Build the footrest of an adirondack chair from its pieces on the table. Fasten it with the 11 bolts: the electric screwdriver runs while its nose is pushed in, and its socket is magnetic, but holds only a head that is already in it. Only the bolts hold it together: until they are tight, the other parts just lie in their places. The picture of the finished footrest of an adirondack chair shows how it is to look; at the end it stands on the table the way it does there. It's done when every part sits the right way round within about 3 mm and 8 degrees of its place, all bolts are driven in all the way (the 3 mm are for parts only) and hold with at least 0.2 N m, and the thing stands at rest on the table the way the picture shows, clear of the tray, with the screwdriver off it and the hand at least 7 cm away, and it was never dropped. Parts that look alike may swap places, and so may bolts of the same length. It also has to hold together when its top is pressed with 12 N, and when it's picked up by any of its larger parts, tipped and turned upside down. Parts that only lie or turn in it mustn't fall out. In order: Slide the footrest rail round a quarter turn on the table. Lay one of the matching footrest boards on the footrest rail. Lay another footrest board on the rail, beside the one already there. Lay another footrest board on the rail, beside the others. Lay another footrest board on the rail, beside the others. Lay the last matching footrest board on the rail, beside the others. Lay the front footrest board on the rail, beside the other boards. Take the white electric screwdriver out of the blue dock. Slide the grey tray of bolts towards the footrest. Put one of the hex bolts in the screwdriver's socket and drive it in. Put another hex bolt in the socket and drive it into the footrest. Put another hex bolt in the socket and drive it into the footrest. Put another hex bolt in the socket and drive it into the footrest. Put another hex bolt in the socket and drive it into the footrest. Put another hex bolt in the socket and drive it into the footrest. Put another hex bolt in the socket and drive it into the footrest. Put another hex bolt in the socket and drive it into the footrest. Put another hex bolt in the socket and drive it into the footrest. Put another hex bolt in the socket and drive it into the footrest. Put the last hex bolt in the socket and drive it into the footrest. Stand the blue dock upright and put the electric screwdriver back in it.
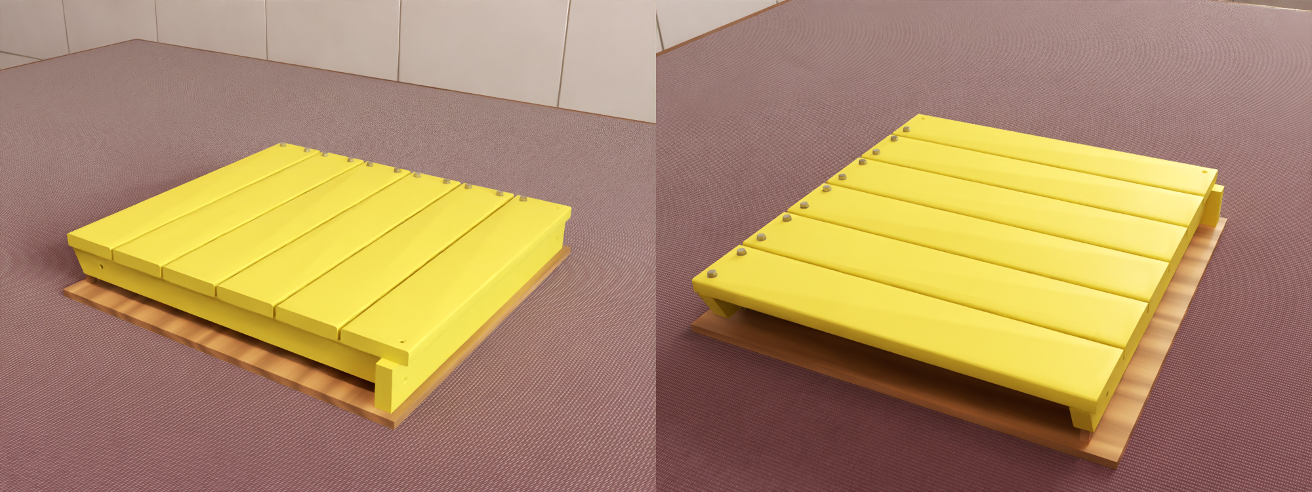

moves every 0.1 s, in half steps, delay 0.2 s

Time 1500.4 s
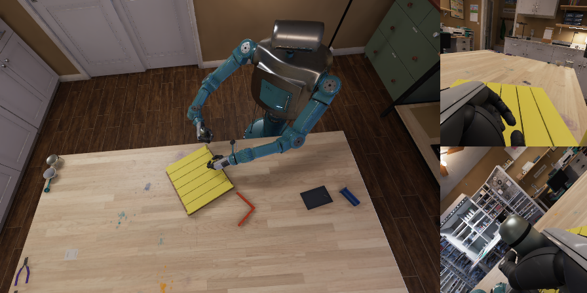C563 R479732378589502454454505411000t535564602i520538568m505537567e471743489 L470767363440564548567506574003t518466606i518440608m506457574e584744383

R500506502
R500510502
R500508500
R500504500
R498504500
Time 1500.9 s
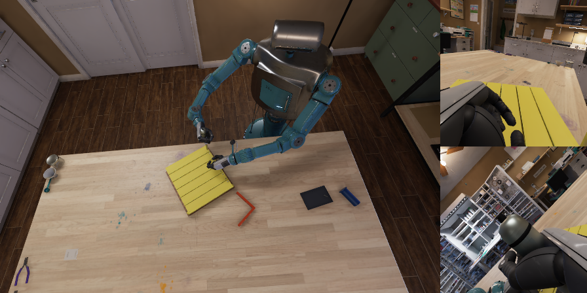C563 R479734378589502454454505411000t535564602i520538568m505537567e472744489 L470767363440564548567506574003t518466606i518440608m506457574e584744383

R498506500
R502506502i500507490
R504506501
R504506501
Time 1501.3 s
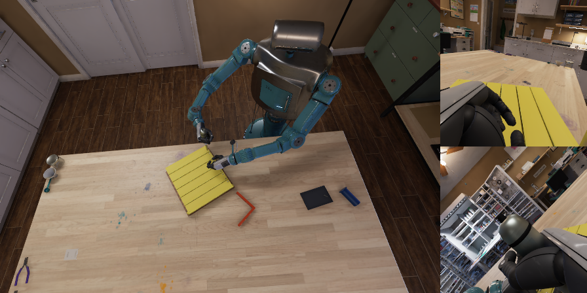C563 R479735378589502454454505411000t535564602i520538568m505537567e472745489 L470767363440564548567506574003t518466606i518440608m506457574e584744383

R502506502
R502504500
R502500500t499502500i501507490
hold
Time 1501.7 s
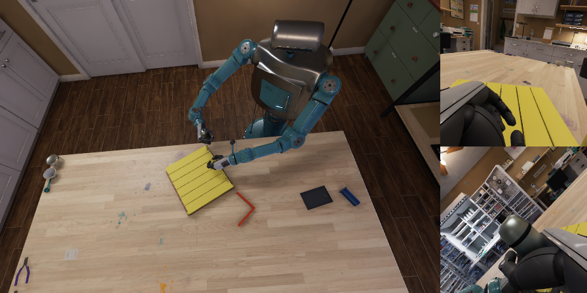C563 R480736378589502454454505411000t535564602i519538568m505537567e473745489 L470767363440564548567506574003t518466606i518440608m506457574e584744383

Rt499502499m501509490
Rt499501499i502507490
hold
hold
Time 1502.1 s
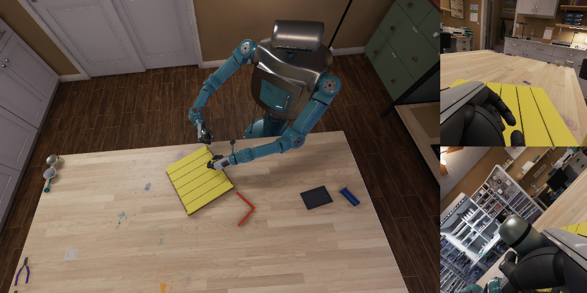C563 R480736378589503454454505411000t535564603i520538568m506537567e473745489 L470767363440564548567506574003t518466606i518440608m506457574e584744383

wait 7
Rm500509489
hold
hold
hold
Rm500509490
hold
R500500500i501508490
R500504500
R500508500
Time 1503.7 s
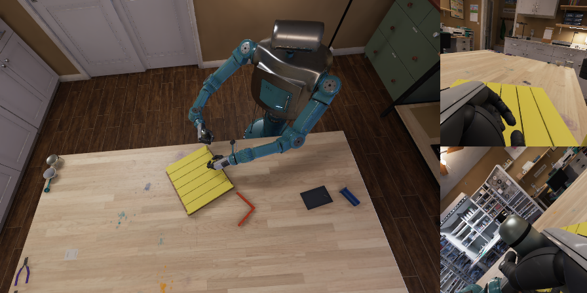C563 R480736378589503454454505411000t535564603i520538568m506537567e473745489 L470767363440564548567506574003t518466606i518440608m506457574e584744383

R500510500
R500512500
hold
hold
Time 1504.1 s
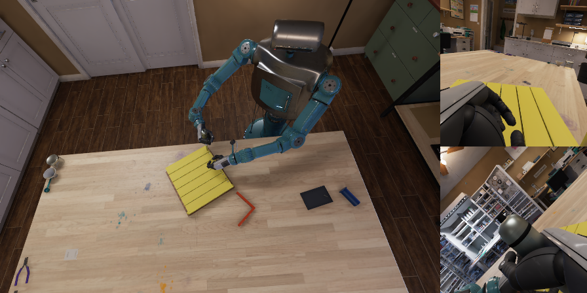C563 R480738378589503454454504411000t535564603i520538568m506537567e473746489 L470766363440564548567506574003t518466606i518440608m506457574e584744383

L500500500
hold
Re511512496
R500510500
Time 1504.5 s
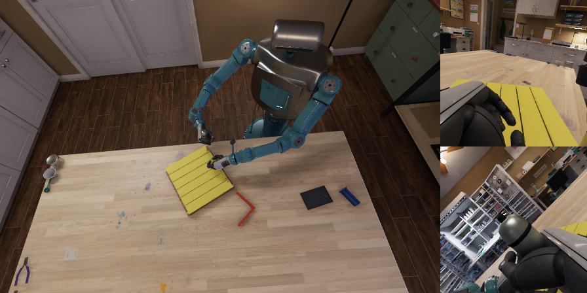C563 R480738378589504454454504411000t535564603i520538568m506537567e473746489 L470766363440564548567506574003t518466606i518440608m506457574e584744383

hold
hold
R500510502
hold
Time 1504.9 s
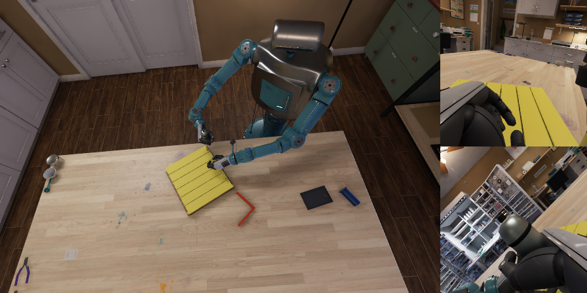C563 R480738378589504454454504411000t535564603i520538568m506537567e474747488 L470766363440564548567506574003t518466606i518440608m506457574e584744383

R500512500
hold
hold
Rm499510490
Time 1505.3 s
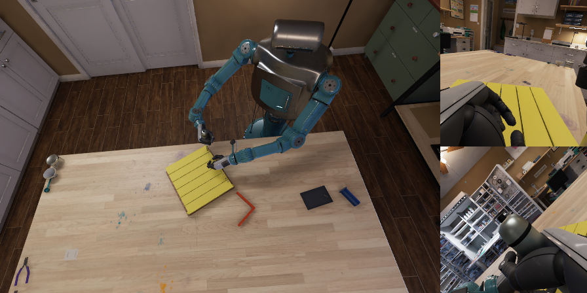C563 R480739378589504454454504411000t535564603i520538568m506537567e474747488 L470766363440564548567506574003t518466606i518440608m506457574e584744383

hold
R498512500
hold
hold
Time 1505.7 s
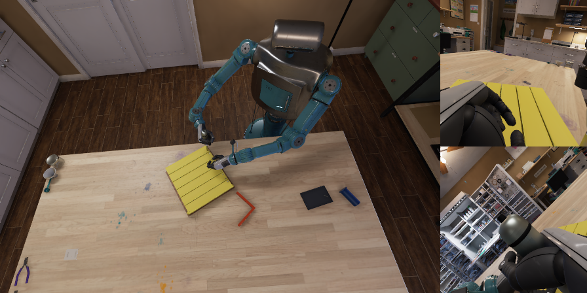C563 R480739378589504454454504411000t535564603i520538568m505537567e474747488 L470766363440564548567506574003t518466606i518440608m506457574e584744383

hold
hold
Ri500507490m500509490
R500512500
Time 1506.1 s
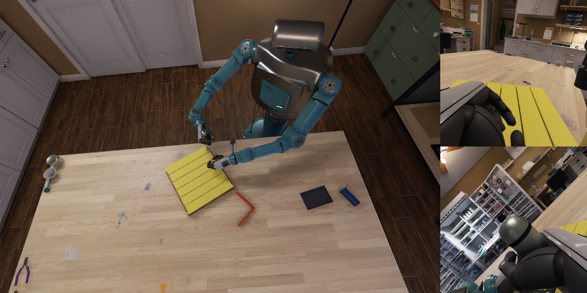C563 R480739378589504454454504411000t535564603i520538568m505537567e474747488 L470766363440564548567506574003t518466606i518440608m506457574e584744383

hold
hold
hold
Ri501507490m501509490
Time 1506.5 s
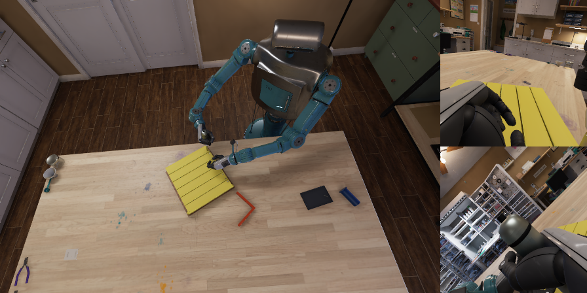C563 R480739378589504454454504411000t535564603i519538568m505537567e474747488 L470766363440564548567506574003t518466606i518440608m506457574e584744383

hold
hold
R500512502
hold
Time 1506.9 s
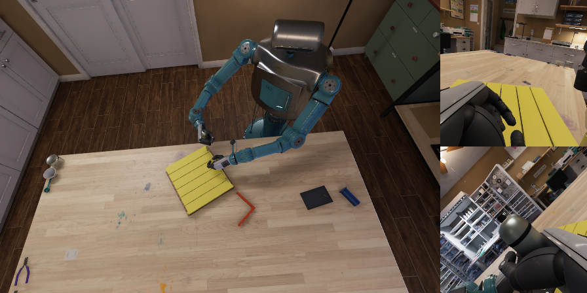C563 R480739378589504454454504411000t535564603i520538568m506537567e474747488 L470766363440564548567506574003t518466606i518440608m506457574e584744383

Ri501507490
hold
hold
hold
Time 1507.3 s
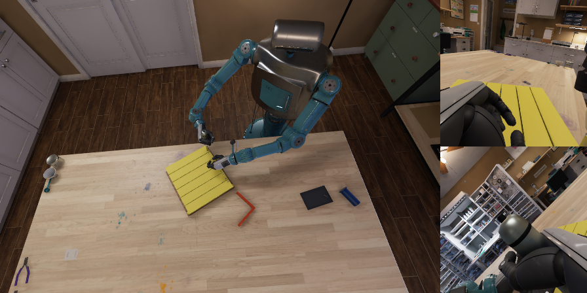C563 R480739378589504454454504411000t535564603i520538568m506537567e475747489 L470766363440564548567506574003t518466606i518440608m506457574e584744383

R500512500m500509490
L507502496500498500500
L517502494498498498500
L534502489497496496500
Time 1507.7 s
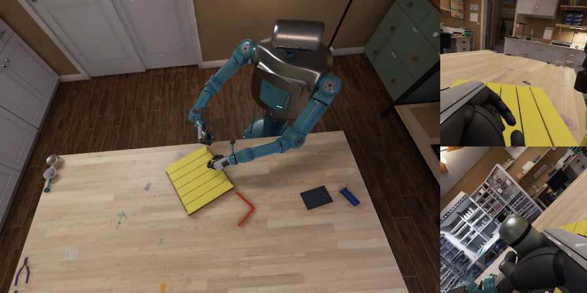C563 R480739378589504454454504411000t535564603i520538568m506537567e475747488 L471766363440564548566506575003t518466606i518440608m506457574e584744383

Rm499509490 L552504483495494497500e554522485
R500512500i502507490 L571506479493492497500
L587506476493490495500
L597506474492490493500
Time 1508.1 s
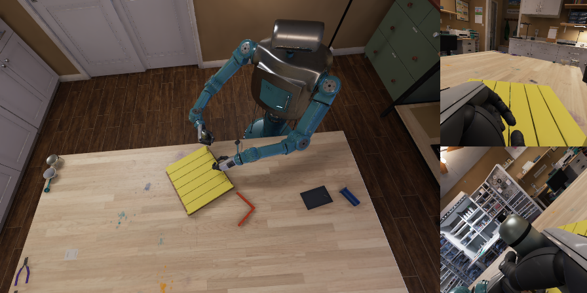C563 R480740378589504454454504411000t535564603i520538568m505537567e475747488 L484767359439567542562508578003t518466606i518440608m506457574e595749380

L600506471491490494500
L604504470491490494500
L606502472492488493500
R500512500i501508490 L606502472492488493500
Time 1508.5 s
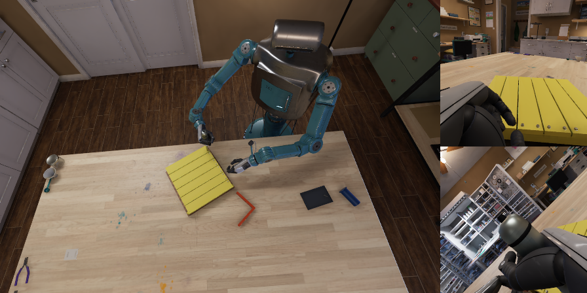C563 R480740378589504454454504411000t535564603i520538568m505537567e475748488 L505768353439572532556511582003t518466606i518440608m506457574e614754379

L604504470491488494500
L602504469491490494500e594488499
Rm500509490 L600504469491490494500
L600504469492488491500
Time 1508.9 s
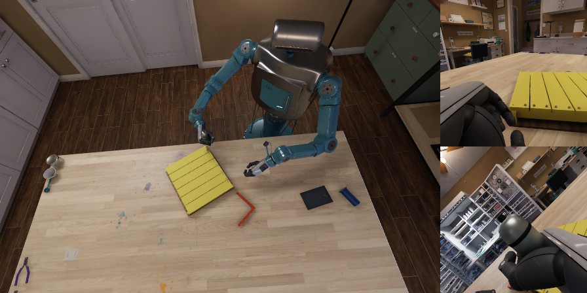C563 R480740378589504454454504411000t535564603i520538568m505537567e475748488 L525769348440576523550514585003t518466606i518440608m506457574e634754380

R500512502 L600506469492488489500
Ri500508490 L600502469494488489500
R500512500 L602500470495488487500
L603500472496488482500
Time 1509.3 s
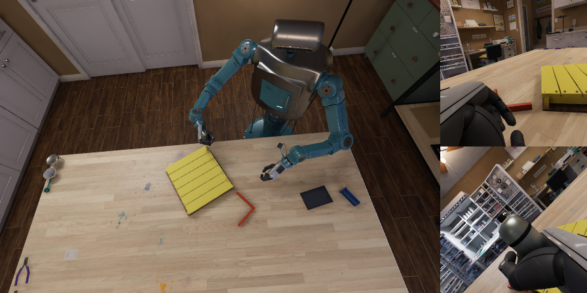C563 R480740378589504454454504411000t535564603i520538568m505537567e475748489 L546769341443581513543517589003t518466606i518440608m506457574e652749381

L603500474498488480500e574438501
Ri501508490m501510491 L601502473497486478500
Rt500502499 L602502469497486478500
L602500469497486478500
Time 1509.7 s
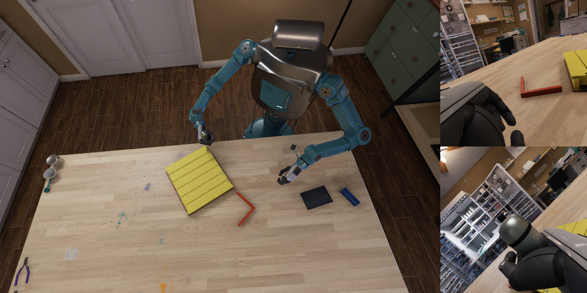C563 R480740378589504454454504411000t535564603i520538568m505537567e475747488 L568769335453588506537514592003t518466606i518440608m506457574e668737382

L600496469499486476500
Rt499503498 L598498471499486476500
L599500473499486476500
Rm500509490 L601500473497486478500
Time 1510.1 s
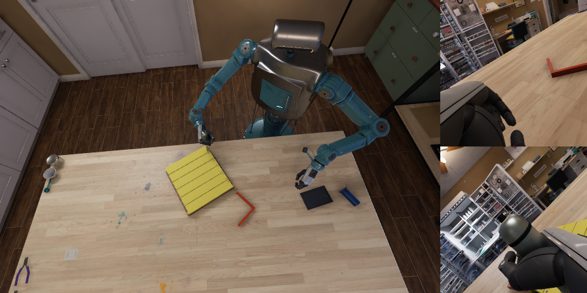C563 R480740378589504454454504411000t535564603i520538568m506537567e475748488 L590769328468595501529509595003t518466606i518440608m506457574e679721383

Rt499503498i502508490 L602500470497486478500
L602500470499486476500
R500512500m499509490 L598500471499486476500
Rt500502499 L588506473497488478500
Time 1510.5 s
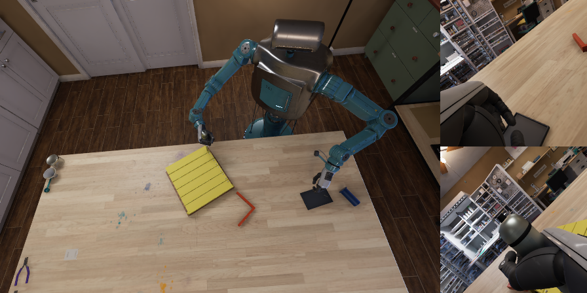C563 R480740378589504454454504411000t535564602i520538568m506537567e475748488 L614769322485599496520506598003t518466606i518440608m506457574e685719391

Rt500501499 L577514478498490482500
L558520482499492486500
Ri501508490 L540522487500494490500
L523522493499496494500
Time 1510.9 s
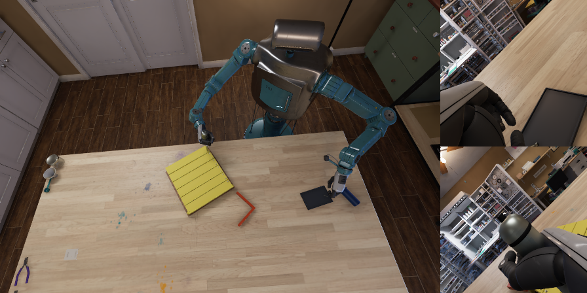C563 R480740378589504454454504411000t535564602i520538568m505537567e475748488 L628771318496600495515506599003t518466606i518440608m506457574e687721395

L509518496499498496500e502496500
L502512498
hold
Rt499502499m500509490
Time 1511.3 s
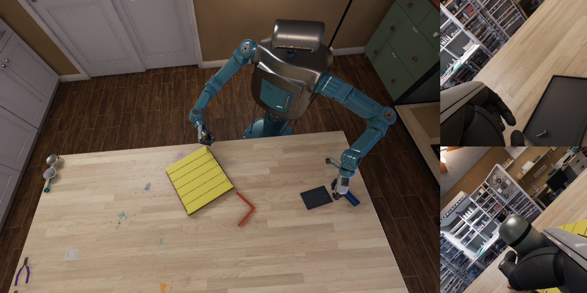C563 R480740378589504454454504411000t535564602i520538568m505537567e475748488 L632775317499600495513505599003t518466606i518440608m506457574e687721395

Ri500508490
hold
Rt499503499
hold
Rt499503499
hold
hold
hold
Rt498503498i501507490
hold
Rt499504497
Ri502507490
hold
Rt499502498
Rt500501499
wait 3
Ri501508490
Rt499501500
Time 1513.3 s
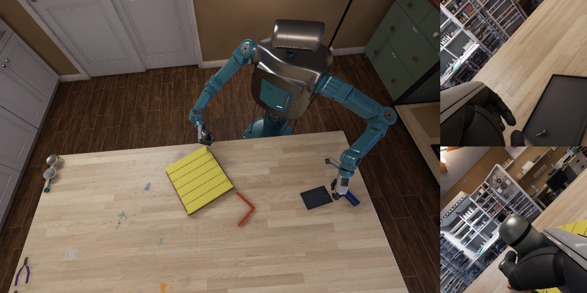C563 R480740378589504454454504411000t535564603i520538568m506537567e475748488 L632775317499600495513506599003t518466606i518440608m506457574e687721395

hold
hold
Ri500508490
Rm501509489
hold
hold
Rt499502499
hold
Rt499503498m500509490
hold
Ri501507490
Rm499509490
Rt499503498
hold
hold
Rt499504498
hold
Ri502507490
Rt499504497
Rt500502498m500509490
Rt500501499
hold
hold
Ri501508490
hold
hold
Ri500508490
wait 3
Rt499502499 L498504498
L497512496500502500500
L494522493500504500500
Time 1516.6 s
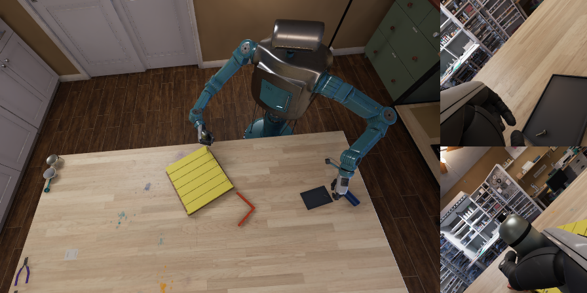C563 R480740378589504454454504411000t535564602i520538568m505537567e475748488 L632775317499600495513505599003t518466606i518440608m506457574e687721395

L492534491500506500500
L490540492500506500500
Rt499503499i501507490 L490542492
L492538493500504500500
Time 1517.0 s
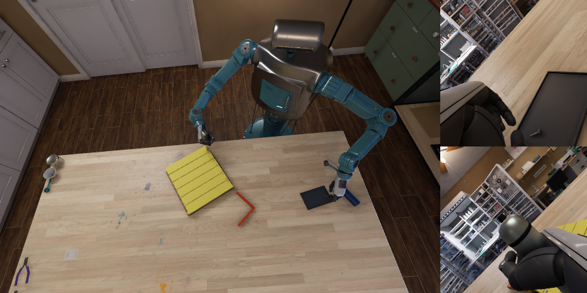C563 R480740378589504454454504411000t535564602i520538568m505537567e475748488 L630782315499600495517505598003t518466606i518440608m506457574e686721393

Rm501509490 L497530496
Rt499503498 L500520498
Ri502507490 L500514498e498500498
hold
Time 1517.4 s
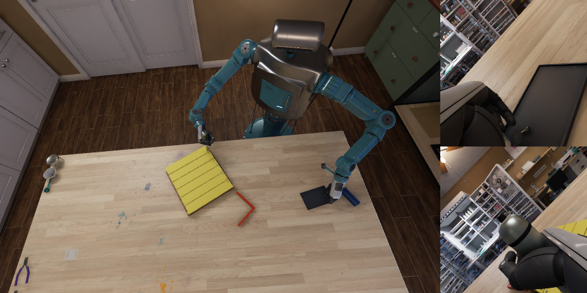C563 R480740378589504454454504411000t535564603i520538568m506537567e475748488 L630788314499600495519505598003t518466606i518440608m506457574e684722391

Rt499502498
Rt499501499m500510490
hold
Rm499509490
R500512502t500501499i500508490
hold
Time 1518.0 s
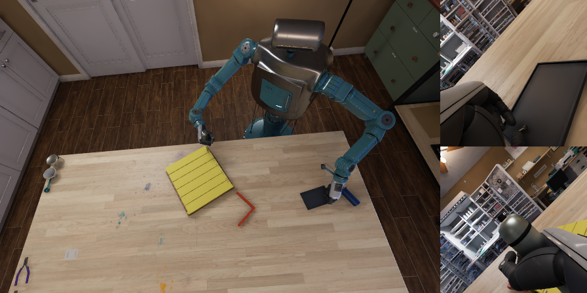C563 R480740378589504454454504411000t535564602i520538568m505537567e475747488 L630789314499600495519505598003t518466606i518440608m506457574e684722391

hold
Rt499502499
L500504498
L500508498
Rt499502499 L500510500
Rt499503499 L500510500
L500512500
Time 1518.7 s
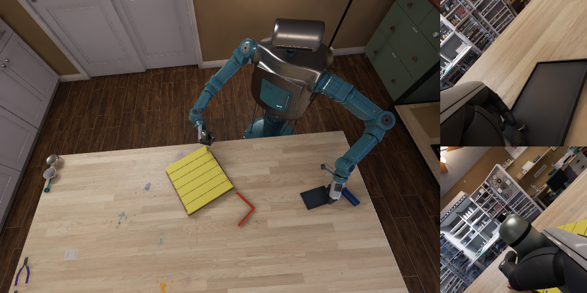C563 R480740378589504454454504411000t535564602i520538568m505537567e475747488 L630790314499600495519505598003t518466606i518440608m506457574e684722391

L500514500500500500500t499500500
L500502498
Rt499503498 L502500500
Ri502507490 Lt500501501
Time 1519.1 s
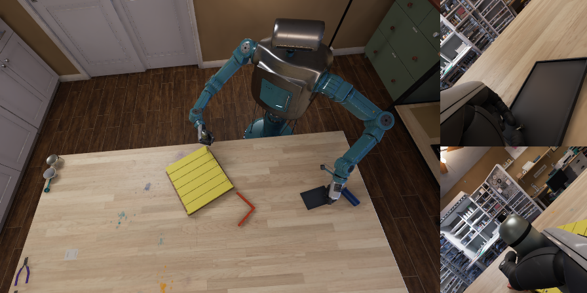C563 R480740379589504454454504411000t535564603i520538568m505537567e475747488 L629791314499600495519506598002t518466606i518440608m506457574e683722391

hold
hold
Rt500502499
Rt500501499
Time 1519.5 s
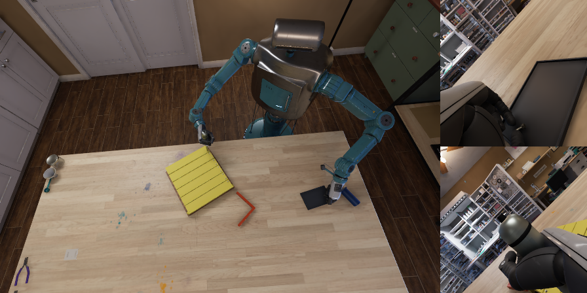C563 R480740378589504454454504411000t535564602i520538568m505537567e475747488 L630790314499600495518506598002t518466606i518440608m506457574e684722391

hold
R500512500
Ri501508490 Lt500501501
Lt500498501i501503500
Ri500508490 Lt500499499i500502499
Lt500497498i500504498m500500498
Lt500496498i500504498m500500497
Rt499502499m500509490 L500502500m500500497
L500504500t500497499m500500497
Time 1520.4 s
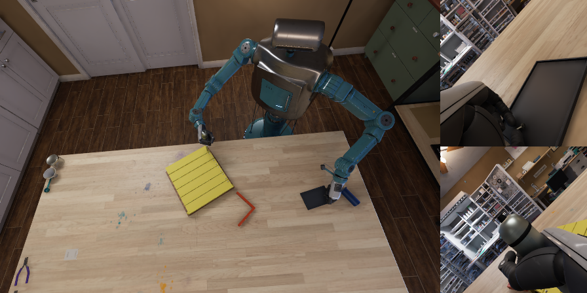C563 R480740378589504454454504411000t535564602i520538568m505537567e475747488 L630790314499600495518505598000t518464605i519443607m506457573e684722391

L498506498i500502499m500500497
Rt499503499 L498506498t500498500i500502500m500500497
Rt499503498 L500506498m500500497
Lt501498500i500501500m500500497
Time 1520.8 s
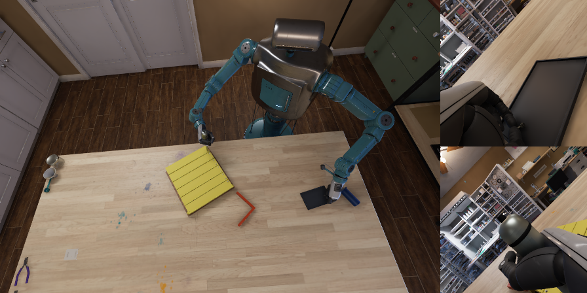C563 R480740378589504454454504411000t535564602i520538568m505537567e475747488 L629791314499600495519506598000t517461604i519446606m506457568e683723391

Ri501507490 L500508498i500501500m500500497
Rt499503498 Lt501499500m500499498
Lt501498500m500499500
L500506500
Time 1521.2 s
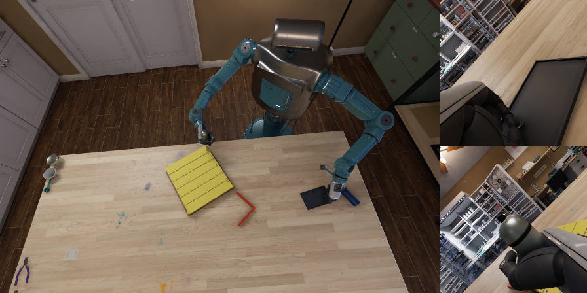C563 R480740379589504454454504411000t535565602i520538568m505537567e475747488 L629791314499600495519505598000t517461605i519447606m506457565e683723391

Lm500500501
Rm501509490 Lt501497499
Rt499504498 Lm500500501
Ri502507490
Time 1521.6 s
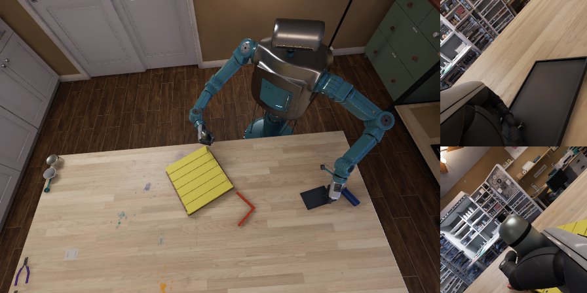C563 R480740378589504454454504411000t535565602i520538568m505537567e475747488 L629791314499600495519505598000t517461605i519447606m506456565e683723391

L500508498
Rt499502499
Rt499501499m500509490
hold
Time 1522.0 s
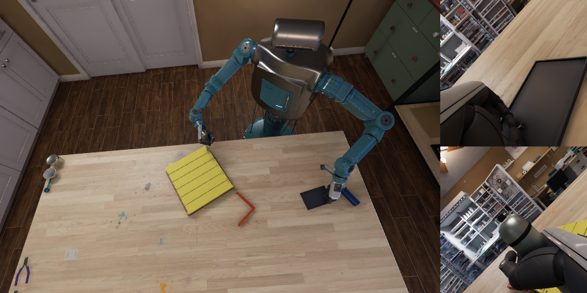C563 R480740379589504454454504411000t535565602i520538568m506537567e475747488 L629791314499600495519505598000t517461605i519446606m506456566e683723391

Ri501507490m499509490
Rt500501499
hold
Le481588545
Ri500508490
R500514500
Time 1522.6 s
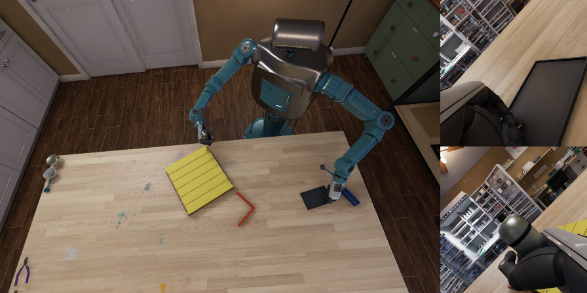C563 R480740378589504454454504411000t535564602i520538568m505537567e475747488 L629791314498600495518506598000t518460605i519446606m506456566e682728394

L500508500
R500512500t499502499
Li500502500
hold
Rt499503499
